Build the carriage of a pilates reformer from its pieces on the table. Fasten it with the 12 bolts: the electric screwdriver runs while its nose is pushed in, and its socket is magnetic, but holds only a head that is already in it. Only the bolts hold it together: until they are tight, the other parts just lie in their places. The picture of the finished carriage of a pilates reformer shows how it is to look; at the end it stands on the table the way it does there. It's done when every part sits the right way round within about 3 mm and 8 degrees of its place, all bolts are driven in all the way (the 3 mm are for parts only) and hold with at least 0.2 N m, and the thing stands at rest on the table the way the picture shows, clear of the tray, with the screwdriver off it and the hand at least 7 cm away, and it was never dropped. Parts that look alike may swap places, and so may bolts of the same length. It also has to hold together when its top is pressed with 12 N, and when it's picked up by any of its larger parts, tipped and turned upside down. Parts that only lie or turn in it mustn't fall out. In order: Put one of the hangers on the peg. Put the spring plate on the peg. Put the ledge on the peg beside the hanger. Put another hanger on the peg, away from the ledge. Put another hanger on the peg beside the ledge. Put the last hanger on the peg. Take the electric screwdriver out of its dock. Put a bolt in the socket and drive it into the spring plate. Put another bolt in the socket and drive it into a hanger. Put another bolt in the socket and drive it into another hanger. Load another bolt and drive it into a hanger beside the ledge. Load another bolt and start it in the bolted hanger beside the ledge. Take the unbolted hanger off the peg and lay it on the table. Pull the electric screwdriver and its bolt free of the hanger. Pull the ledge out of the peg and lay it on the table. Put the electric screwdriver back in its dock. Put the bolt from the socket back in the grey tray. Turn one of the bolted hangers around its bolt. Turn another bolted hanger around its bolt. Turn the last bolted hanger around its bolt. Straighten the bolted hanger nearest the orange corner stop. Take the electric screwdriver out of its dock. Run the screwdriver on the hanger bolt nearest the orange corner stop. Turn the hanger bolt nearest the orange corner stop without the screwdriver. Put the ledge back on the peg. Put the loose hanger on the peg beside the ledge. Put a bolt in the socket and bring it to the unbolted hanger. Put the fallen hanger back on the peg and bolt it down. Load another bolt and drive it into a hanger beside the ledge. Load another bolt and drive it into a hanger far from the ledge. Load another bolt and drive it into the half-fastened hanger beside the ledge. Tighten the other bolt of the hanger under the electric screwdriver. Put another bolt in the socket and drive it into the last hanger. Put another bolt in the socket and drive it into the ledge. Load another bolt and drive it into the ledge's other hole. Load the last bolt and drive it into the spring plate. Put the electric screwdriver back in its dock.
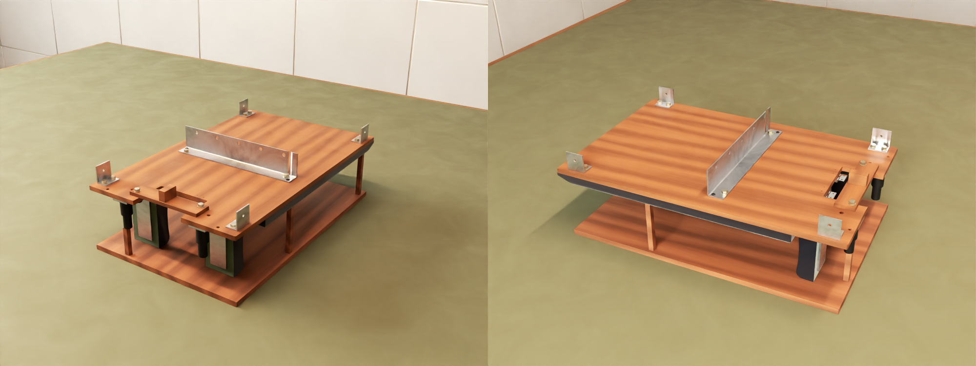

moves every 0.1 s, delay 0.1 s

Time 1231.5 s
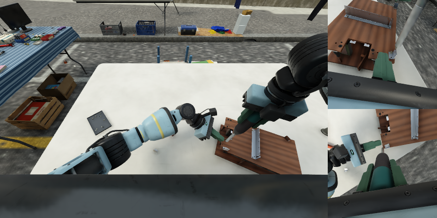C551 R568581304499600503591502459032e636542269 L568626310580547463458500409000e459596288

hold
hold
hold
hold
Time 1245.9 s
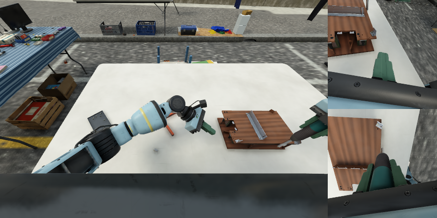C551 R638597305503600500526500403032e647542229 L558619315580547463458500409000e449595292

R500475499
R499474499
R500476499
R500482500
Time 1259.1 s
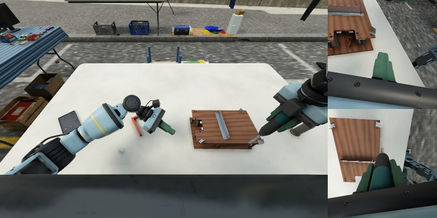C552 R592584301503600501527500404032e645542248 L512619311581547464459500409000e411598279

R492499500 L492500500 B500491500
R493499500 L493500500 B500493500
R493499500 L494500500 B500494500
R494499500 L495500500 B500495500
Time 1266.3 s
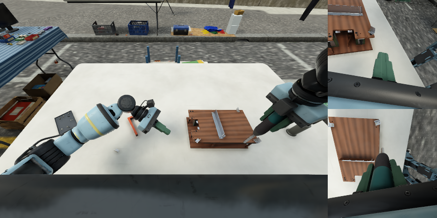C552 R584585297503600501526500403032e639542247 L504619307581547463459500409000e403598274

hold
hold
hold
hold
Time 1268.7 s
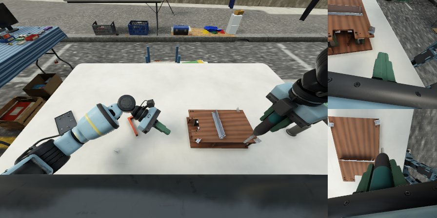C552 R584585297503600501526500403032e639542247 L504619307581547463459500409000e403598274

hold
hold
hold
L500500500500500500521
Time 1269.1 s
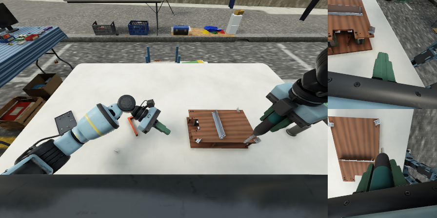C552 R584585297503600501526500403032e639542247 L504619307581547463459500409000e403598274

L502502502
L505505504500499500500
L510509509500497500500
L515513514500495500500
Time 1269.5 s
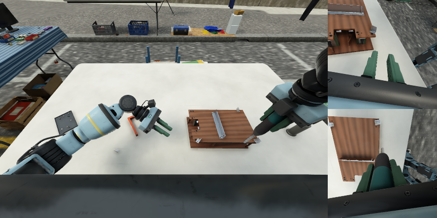C552 R584585297503600501526500403032e639542247 L507622310582547466461500408021e406599275

L521518519500492501500
L526522524500489501500
L528525527500486500500
L529526528500485500500
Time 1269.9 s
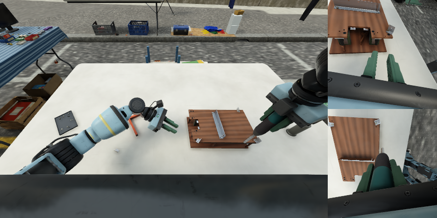C552 R584585297503600501526500403032e639542247 L516630318585547477474500403021e416602276

L530529523501487500500
L530532516501489500500
L532530507500492500500
L535524500
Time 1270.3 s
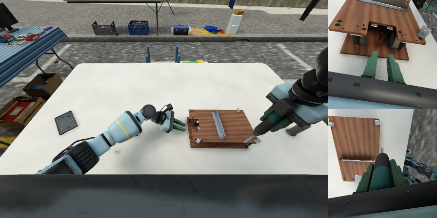C552 R584585297503600501526500403032e639542247 L532644325588547491490499400021e429606275

L534515498
L530508498
L521503499
L512501499
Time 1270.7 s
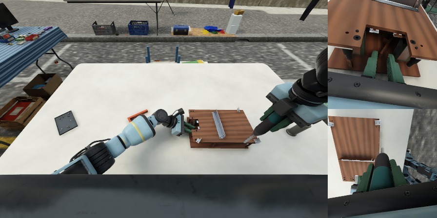C552 R584585297503600501526500403032e639542247 L542647324588547491490499400021e441605275

L505500500
L502500500
hold
L501500499
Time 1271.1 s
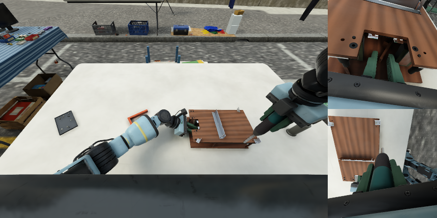C552 R584585297503600501526500403032e639542247 L544647324588547492491500400021e443605275

hold
hold
hold
hold
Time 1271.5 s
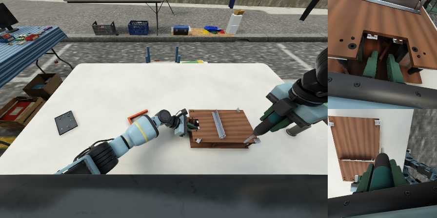C552 R584585297503600501526500403032e639542247 L544647324588547492491500400021e443605275

hold
hold
hold
hold
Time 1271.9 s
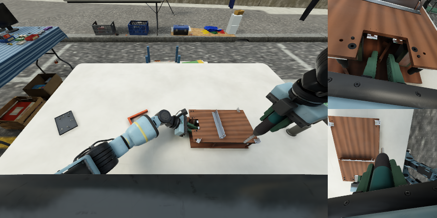C552 R584585297503600501526500403032e639542247 L544647324588547492491500400021e443605275

hold
hold
hold
hold
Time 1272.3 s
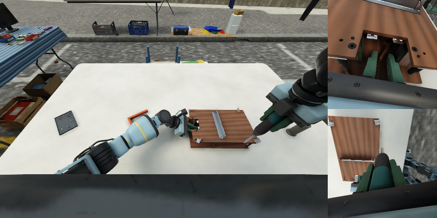C552 R584585297503600501526500403032e639542247 L544647324588547492491500400021e443605275

hold
hold
L501500500
L503500500
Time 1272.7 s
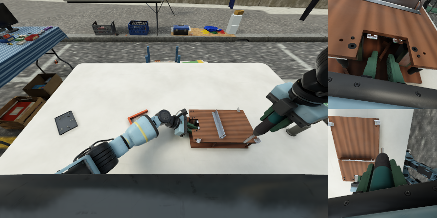C552 R584585297503600501526500403032e639542247 L544648324588547492491499400021e443605275

L505500500
L505499500
L505500500
L504500500
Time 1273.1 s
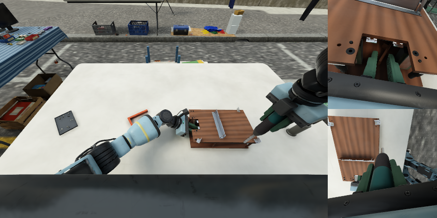C552 R584585297503600501526500403032e639542247 L546648324588547491491499400021e445604275

L504500500
L505500500
L505500499
L505500499
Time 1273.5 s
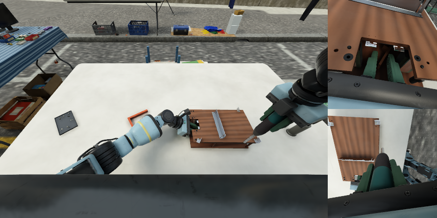C552 R584585297503600501526500403032e639542247 L548647324588547492491500400021e447604275

L499500500
hold
L498501500
hold
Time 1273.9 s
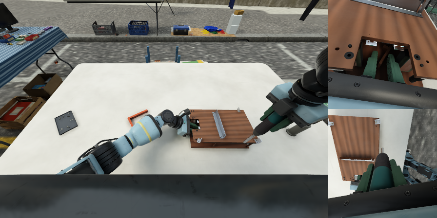C552 R584585297503600501526500403032e639542247 L548648324588547492491500400021e447604275

hold
hold
L500500500500500500479
hold
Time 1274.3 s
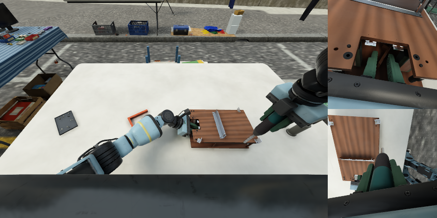C552 R584585297503600501526500403032e639542247 L548648324588547492491500400014e447604275

hold
hold
hold
hold
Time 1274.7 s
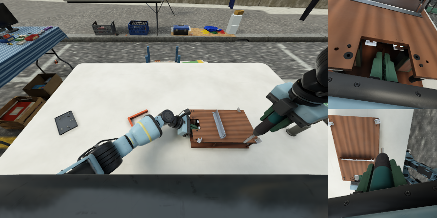C552 R584585297503600501526500403032e639542247 L548648324588547492491500400004e447604275

hold
hold
hold
hold
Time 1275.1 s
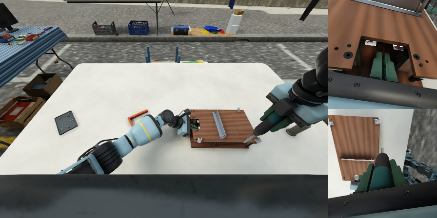C552 R584585297503600501526500403032e639542247 L548648324588547492491500400004e447604275

hold
hold
hold
hold
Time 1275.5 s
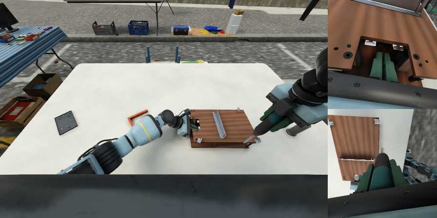C552 R584585297503600501526500403032e639542247 L548648324588547492491500400004e447604275

hold
hold
hold
hold
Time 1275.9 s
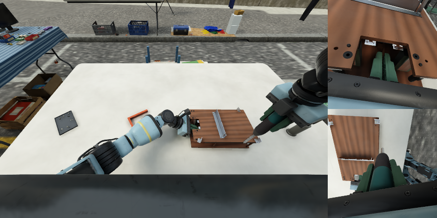C552 R584585297503600501526500403032e639542247 L548648324588547492491500400004e447604275

hold
hold
hold
hold
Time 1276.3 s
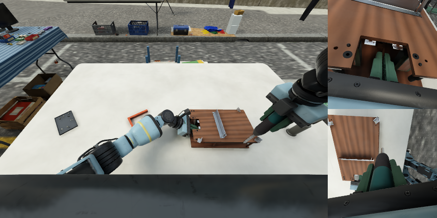C552 R584585297503600501526500403032e639542247 L548648324588547492491500400004e447604275

hold
hold
hold
hold
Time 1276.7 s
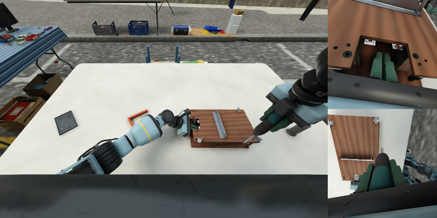C552 R584585297503600501526500403032e639542247 L548648324588547492491500400004e447604275

hold
hold
hold
hold
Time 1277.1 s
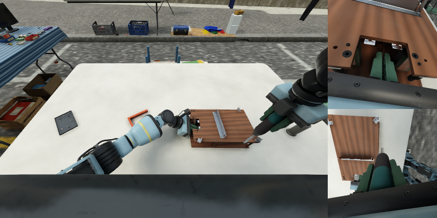C552 R584585297503600501526500403032e639542247 L548648324588547492491500400004e447604275

hold
hold
hold
hold
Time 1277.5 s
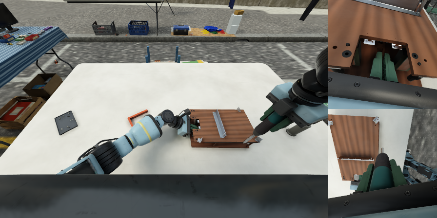C552 R584585297503600501526500403032e639542247 L548648324588547492491500400004e447604275

hold
hold
hold
hold
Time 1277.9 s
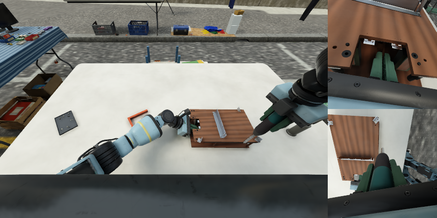C552 R584585297503600501526500403032e639542247 L548648324588547492491500400004e447604275

hold
hold
hold
hold
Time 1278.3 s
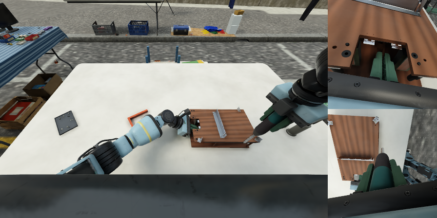C552 R584585297503600501526500403032e639542247 L548648324588547492491500400004e447604275

hold
hold
hold
hold
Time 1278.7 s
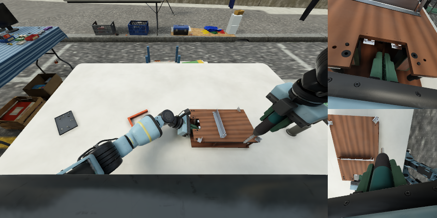C552 R584585297503600501526500403032e639542247 L548648324588547492491500400004e447604275

hold
hold
hold
hold
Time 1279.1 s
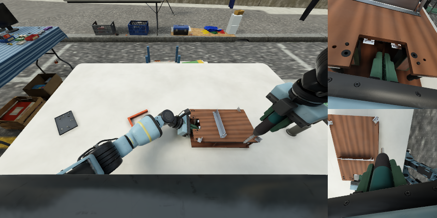C552 R584585297503600501526500403032e639542247 L548648324588547492491500400004e447604275

hold
hold
hold
L499499500
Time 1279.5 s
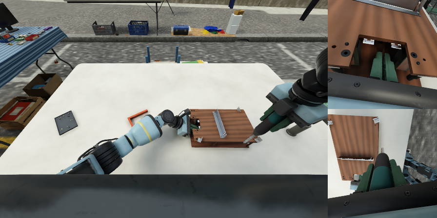C552 R584585297503600501526500403032e639542247 L548648324588547492491500400004e447604275

L496498500
L492497501
L485498501
L478498502
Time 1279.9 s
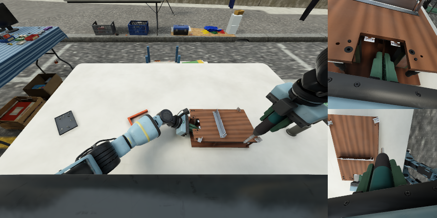C552 R584585297503600501526500403032e639542247 L544647325588547492491500400004e443605275

L472499502
L468498503
L466499503
L466499503
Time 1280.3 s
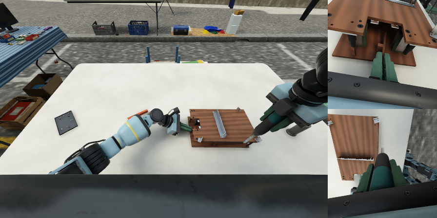C552 R584585297503600501526500403032e639542247 L529646326588547492491500400004e432607274

L466498502
L466495502
L467493503e473497498
L471492502
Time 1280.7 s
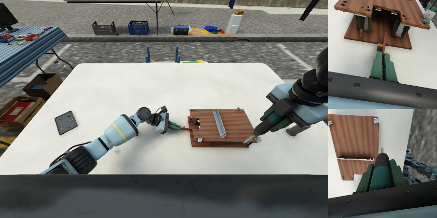C552 R584585297503600501526500403032e639542247 L515644327588547492491500400004e420607272

L476492502
L483494501
L490497501
L495498501
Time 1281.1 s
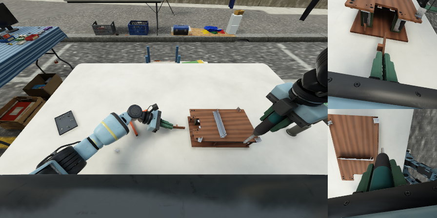C552 R584585297503600501526500403032e639542247 L508642328588547492491500400004e414606271

L497499501
L498499500
hold
hold
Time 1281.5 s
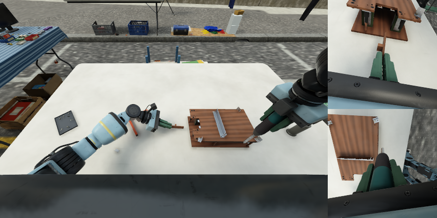C552 R584585297503600501526500403032e639542247 L508641328588547492491500400004e414606271

hold
hold
hold
hold
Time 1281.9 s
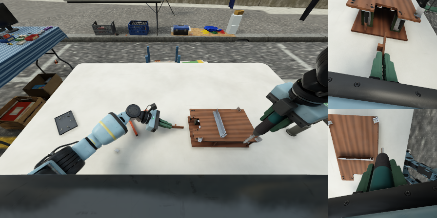C552 R584585297503600501526500403032e639542247 L508641328588547492491500400004e414606271

hold
hold
hold
hold
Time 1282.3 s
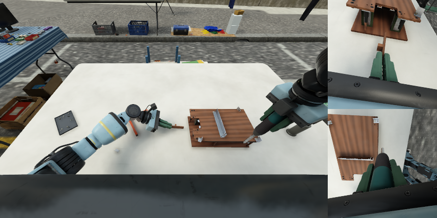C552 R584585297503600501526500403032e639542247 L508641328588547492491500400004e414606271

hold
hold
hold
hold
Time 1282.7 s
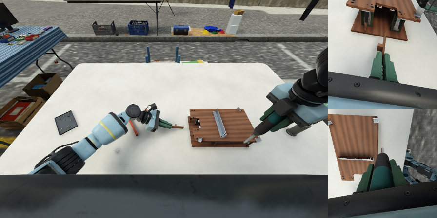C552 R584585297503600501526500403032e639542247 L508641328588547492491500400004e414606271

hold
hold
hold
hold
